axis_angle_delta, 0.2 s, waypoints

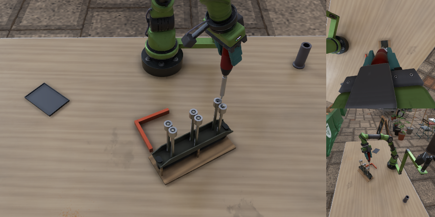R 373 185 376, -20 28 -94, 81 58 0, 38. Camera 1025 34 956, -63 -2 -78, -1 100 -2

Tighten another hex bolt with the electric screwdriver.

position: 0.0 -0.1 0.1; rotation: 0.03 -0.08 1.00 0.8; gripper: 2.9
